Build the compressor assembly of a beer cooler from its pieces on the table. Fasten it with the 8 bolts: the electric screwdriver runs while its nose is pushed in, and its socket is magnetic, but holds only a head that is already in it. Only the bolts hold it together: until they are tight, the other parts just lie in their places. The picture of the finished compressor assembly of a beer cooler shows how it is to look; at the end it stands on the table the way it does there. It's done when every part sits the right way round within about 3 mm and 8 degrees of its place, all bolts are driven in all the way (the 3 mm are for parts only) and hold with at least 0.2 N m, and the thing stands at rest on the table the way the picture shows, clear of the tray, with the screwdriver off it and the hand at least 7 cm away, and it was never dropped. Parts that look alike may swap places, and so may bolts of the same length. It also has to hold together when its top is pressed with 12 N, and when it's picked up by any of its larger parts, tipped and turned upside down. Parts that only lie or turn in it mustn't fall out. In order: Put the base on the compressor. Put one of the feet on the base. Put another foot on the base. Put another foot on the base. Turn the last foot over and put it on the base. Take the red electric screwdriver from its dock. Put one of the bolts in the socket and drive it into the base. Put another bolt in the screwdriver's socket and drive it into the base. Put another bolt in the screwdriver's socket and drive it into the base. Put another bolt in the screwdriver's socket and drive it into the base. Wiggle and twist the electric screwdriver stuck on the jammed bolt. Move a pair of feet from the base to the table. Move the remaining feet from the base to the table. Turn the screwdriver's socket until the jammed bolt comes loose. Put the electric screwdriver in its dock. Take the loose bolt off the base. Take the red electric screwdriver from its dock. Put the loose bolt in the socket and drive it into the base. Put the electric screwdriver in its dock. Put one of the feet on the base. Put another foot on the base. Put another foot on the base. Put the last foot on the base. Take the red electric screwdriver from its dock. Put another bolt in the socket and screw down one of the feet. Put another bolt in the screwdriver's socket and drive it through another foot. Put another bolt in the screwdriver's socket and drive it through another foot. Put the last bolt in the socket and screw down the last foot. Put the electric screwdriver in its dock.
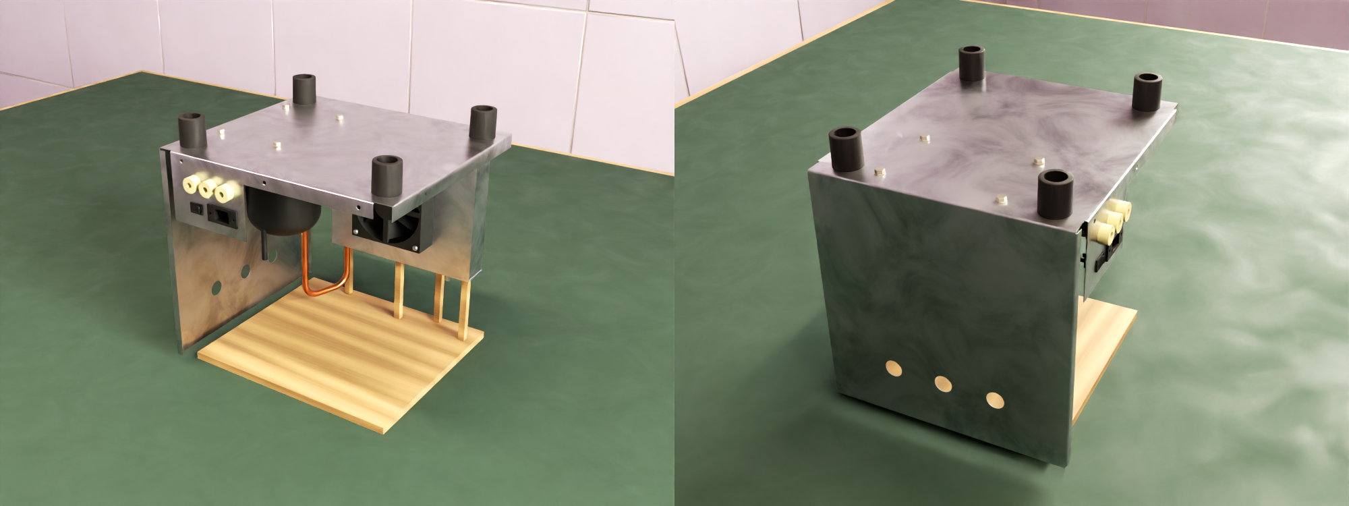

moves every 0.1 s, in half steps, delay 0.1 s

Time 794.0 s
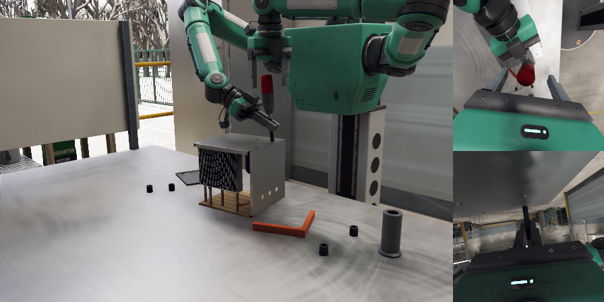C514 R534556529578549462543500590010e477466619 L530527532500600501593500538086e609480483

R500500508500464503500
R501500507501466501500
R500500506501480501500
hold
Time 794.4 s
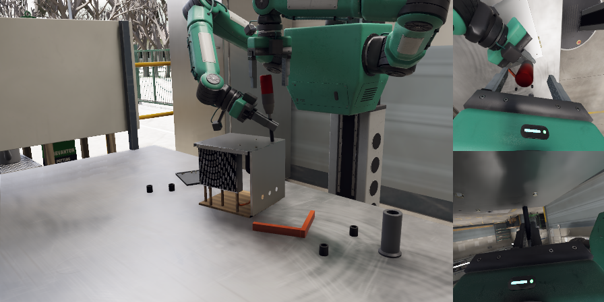C514 R535556530585550481522499598010e481468612 L530527531500600501593500538086e609480483

R497500505499500501500
hold
R497500503501500501500
hold
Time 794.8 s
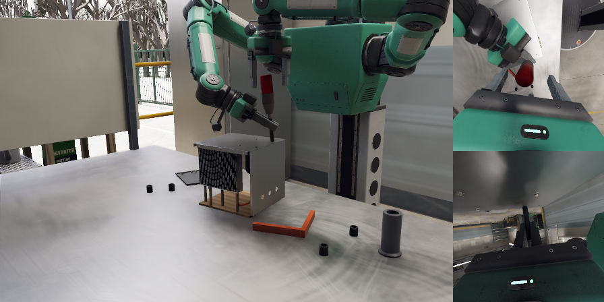C514 R535556530585550482521500598010e481468612 L530527532500600501593500538086e609480483

hold
hold
hold
hold
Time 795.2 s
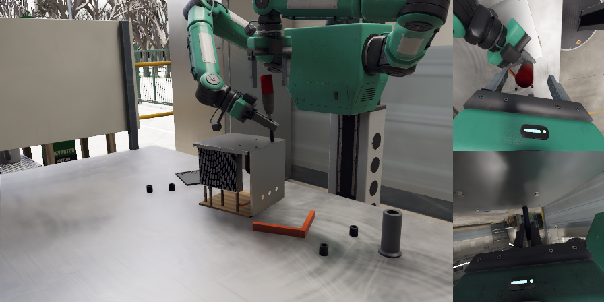C514 R535556530585550482521500598010e481468612 L530527532500600501593500538086e609480483

hold
hold
hold
hold
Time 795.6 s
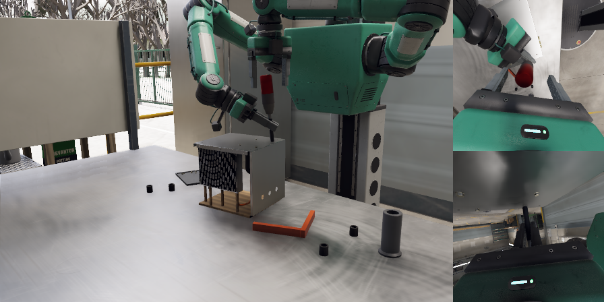C514 R535556530585550482521500598010e481468612 L530527532500600501593500538086e609480483

hold
hold
hold
hold
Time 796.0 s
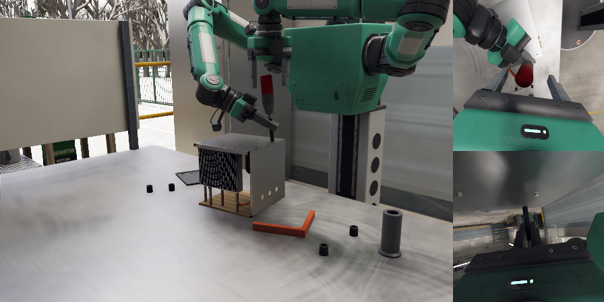C514 R535556530585550482521500598010e481468612 L530527532500600501593500538086e609480483

hold
hold
hold
R496498504501500501515
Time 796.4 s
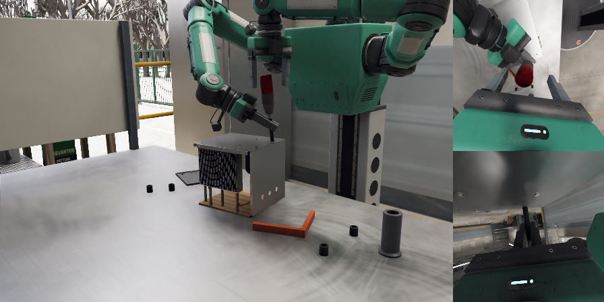C514 R535556530585550482521500598010e481468612 L530527532500600501593500538086e609480483

R496498504501500501514
hold
hold
R503498500500506500500
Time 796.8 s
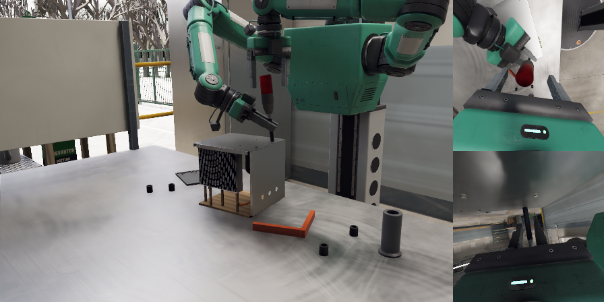C514 R534556531585550482521499598024e481468612 L530527532500600501593500538086e609480483

R501498499500518500500
R500498500500530500500e486492523
R500498500500534497500
R500498497500536497500
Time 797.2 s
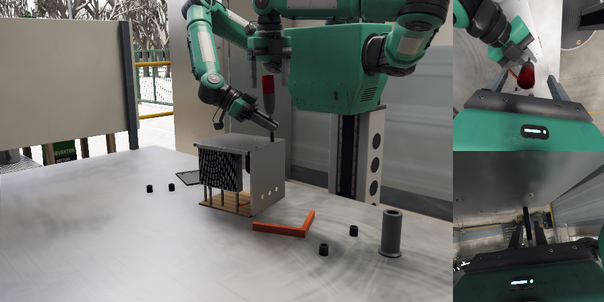C514 R534556530580550467539498592024e478466617 L530527532500600501593500538086e609480483

R500500497501536499500
R499498499501534499500
R497498500501534499500
R499498499503534497500
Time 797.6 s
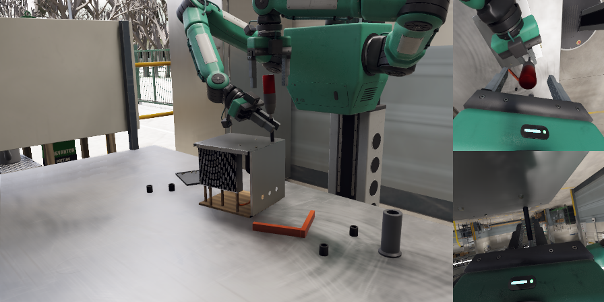C514 R534556529570549448562497579024e473468625 L530527532500600501593500538086e609480483

R499498499503534497500
R499498499500536497500
R497500500500536497500
R497500503501534499500
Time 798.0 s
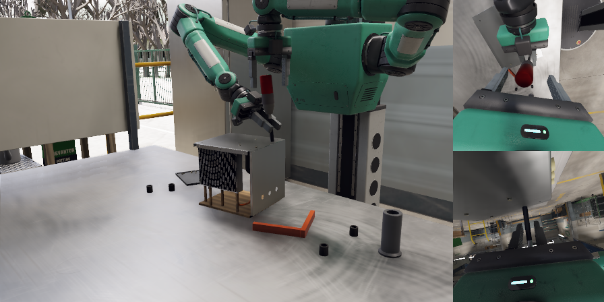C514 R533556528554549432580494560024e464480634 L530527532500600501593500538086e609480483

R499498501501534499500
R497498500501534499500
R496500501501534499500
R497498500501536499500
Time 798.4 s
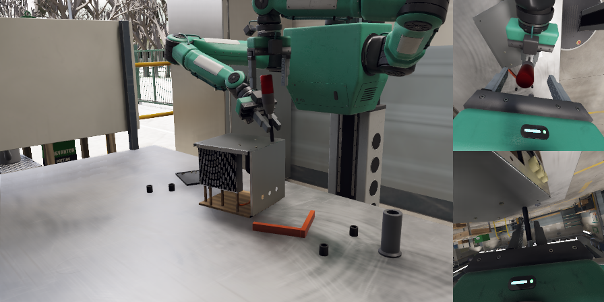C514 R532556528536550421592493538024e457504642 L529527532500600501593500538086e609480483

R497498500501536499500
R497498497501536499500
R499500499500536497500
R497500500500530497500
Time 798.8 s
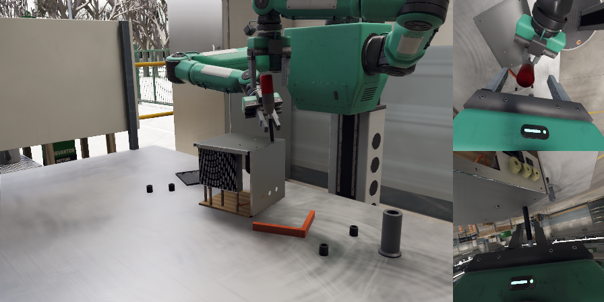C514 R531556528513550415599490509024e458520640 L530527532500600501593500538086e609480483

R499498501500518500500
hold
hold
R501498501500500500476
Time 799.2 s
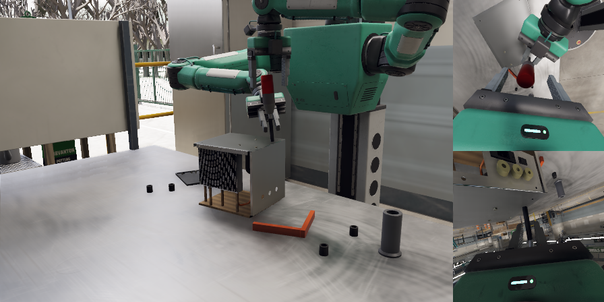C514 R531556527508551414599490504024e459522638 L530527532500600501593500538086e609480483

hold
hold
hold
hold
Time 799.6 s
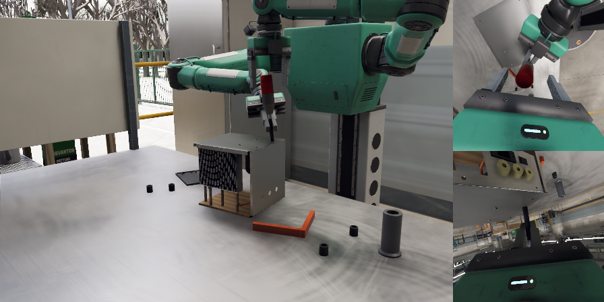C514 R531556527508551414600491503009e459522638 L530527532500600501593500538086e609480483

hold
hold
R503500503500488500500
R505500503500472500500
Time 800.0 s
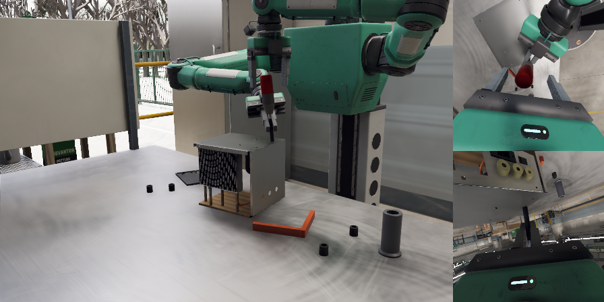C514 R531556527513550415599490510009e459521639 L530527532500600501593500538086e609480483

R505500503500464500500
R507500502500464500500
R508500503500464500500
R508502503501462501500
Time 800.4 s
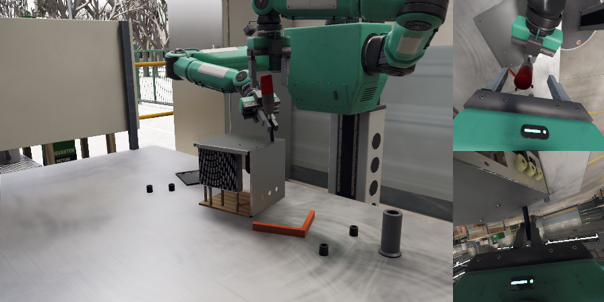C514 R532556527534550420594490534010e457509642 L529527532500600501593500538086e609480483

R511502503503462500500
R511502503501464501500
R508502503500466500500
R505500503501466501500
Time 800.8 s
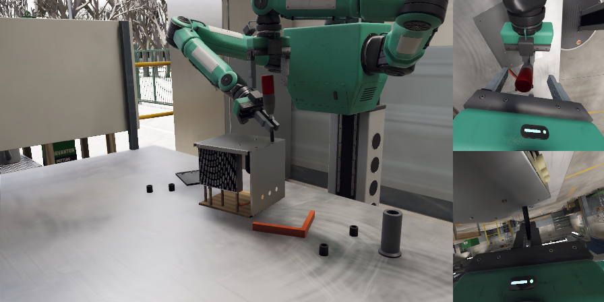C514 R533556528555549432581490558010e466475632 L529527532500600501593500538086e609480483

R507500505503464503500
R505500506501464501500e555458445
R505500506501462501500
R504502507501462501500
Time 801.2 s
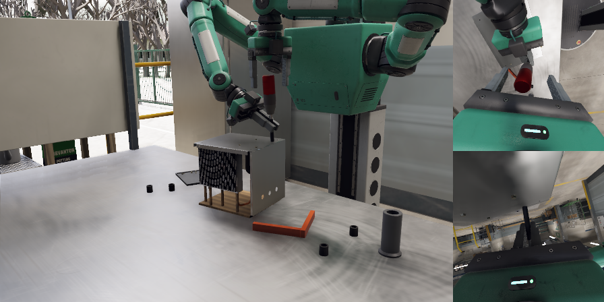C514 R534556528573550453559490580010e480461620 L530527532500600501593500538086e609480483

R505502506501462501500
R504502504499464501500
R504502504500464500500
R504500504500464500500
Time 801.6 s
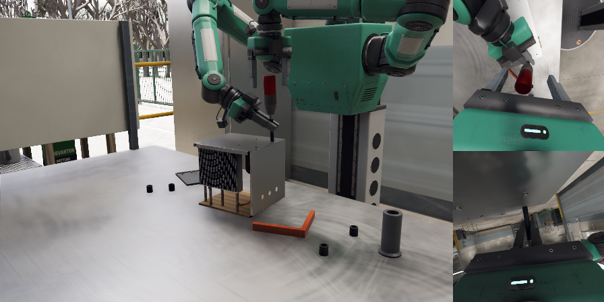C514 R534556529582550472538490592010e486462611 L530527532500600501593500538086e609480483

R504500504500474500500
hold
R501500501499498501500
hold
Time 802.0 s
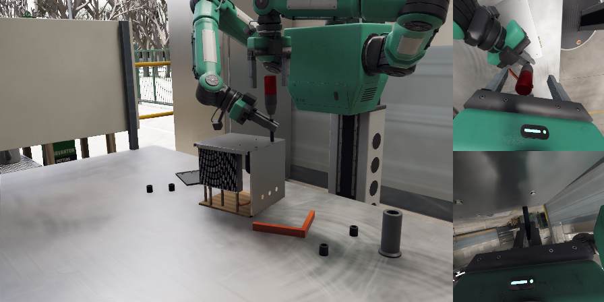C514 R535556530585550481527490596010e488464608 L530527532500600501593500538086e609480483

hold
hold
hold
hold
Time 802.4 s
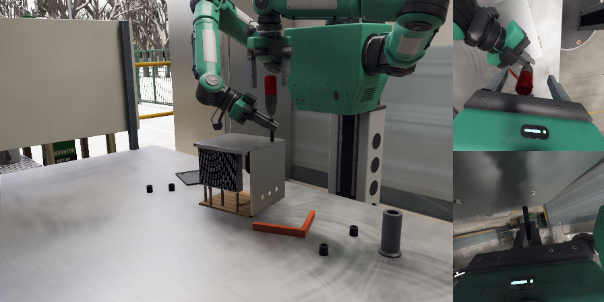C514 R535556529585550482526490596010e488464608 L530527532500600501593500538086e609480483

hold
hold
hold
hold
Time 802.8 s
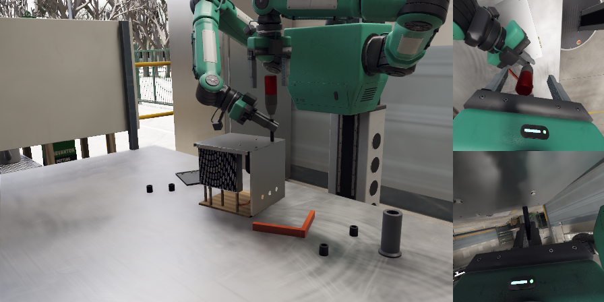C514 R535556530585550482527490596010e488464608 L530527532500600501593500538086e609480483

hold
hold
hold
hold
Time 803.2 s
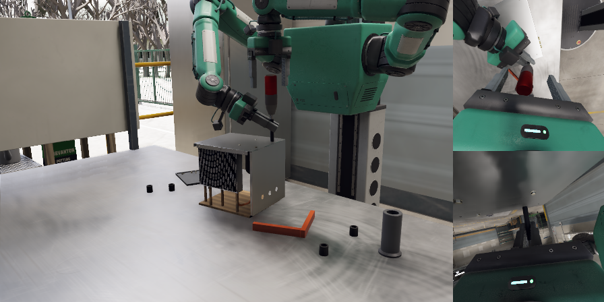C514 R535556529585550482527490596010e488464608 L530527532500600501593500538086e609480483

hold
hold
hold
hold
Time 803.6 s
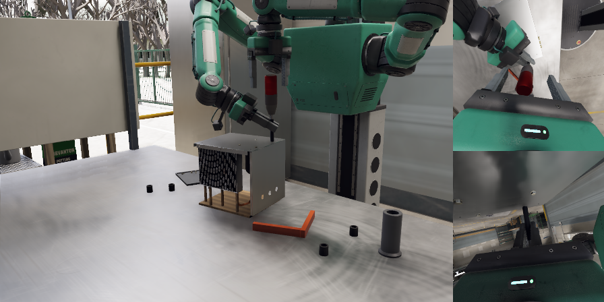C514 R535556529585550482526490596010e488464608 L530527532500600501593500538086e609480483

hold
hold
hold
hold
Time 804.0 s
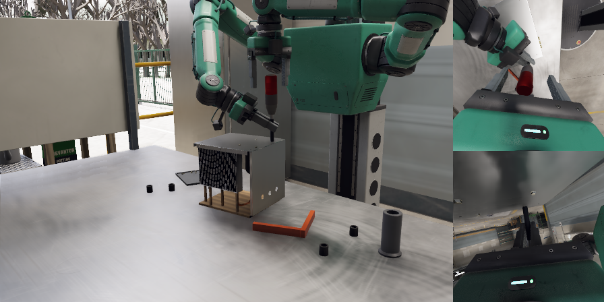C514 R535556529585550481527490596010e488464608 L530527532500600501593500538086e609480483

hold
hold
hold
hold
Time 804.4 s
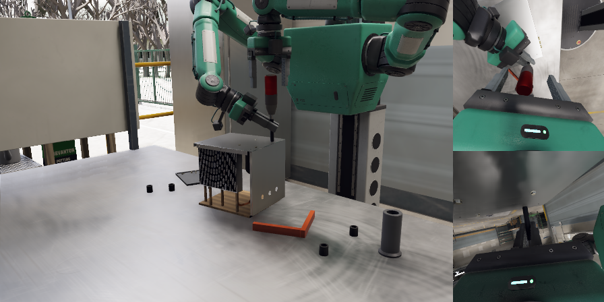C514 R535556529585550482526490596010e488464608 L530527532500600501593500538086e609480483

hold
hold
hold
hold
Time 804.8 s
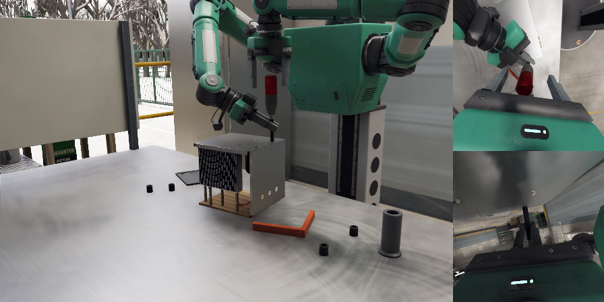C514 R535556529585549482526490596010e488464608 L530527532500600501593500538086e609480483

hold
hold
hold
hold
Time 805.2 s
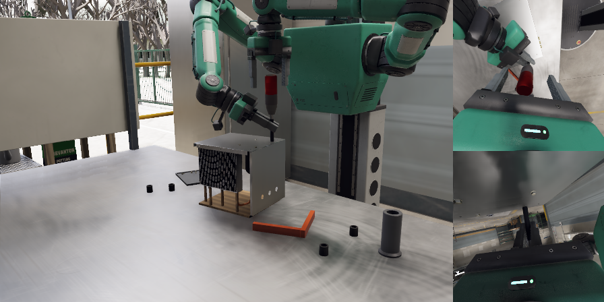C514 R535556529585550482527490596010e488464608 L530527532500600501593500538086e609480483

hold
hold
hold
hold
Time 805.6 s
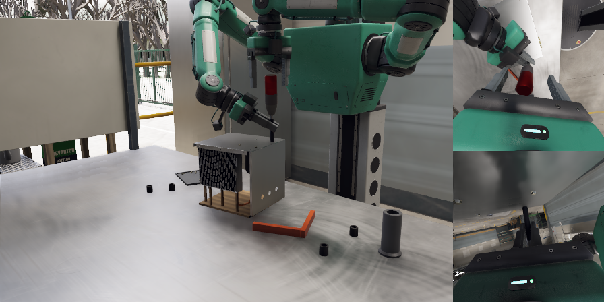C514 R535556529585549482526490596010e488464608 L530527532500600501593500538086e609480483

hold
hold
hold
hold
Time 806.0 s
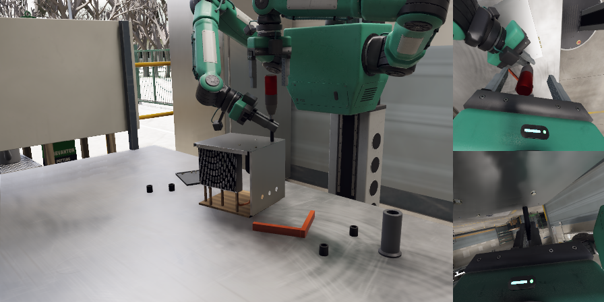C514 R535556529585549482526490596010e488464608 L530527532500600501593500538086e609480483

hold
hold
hold
hold
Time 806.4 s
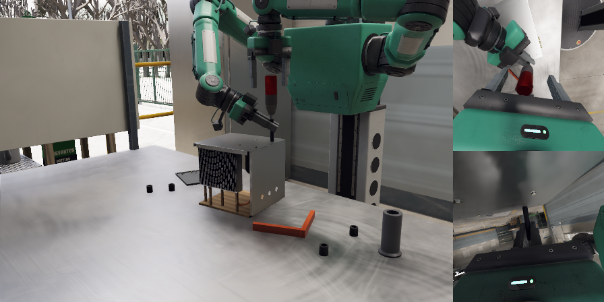C514 R535556529585550482526490596010e488464608 L530527532500600501593500538086e609480483

hold
hold
hold
hold
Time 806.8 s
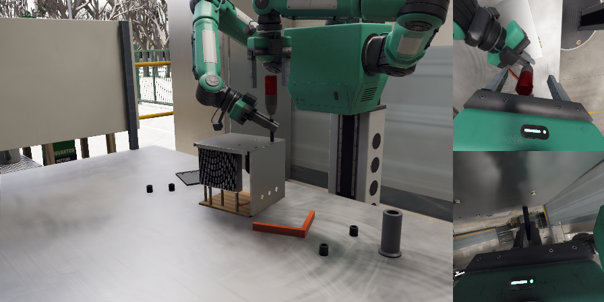C514 R535556529585550482526490596010e488464608 L530527532500600501593500538086e609480483

hold
hold
R500500503500502503515
R500500503500502503514
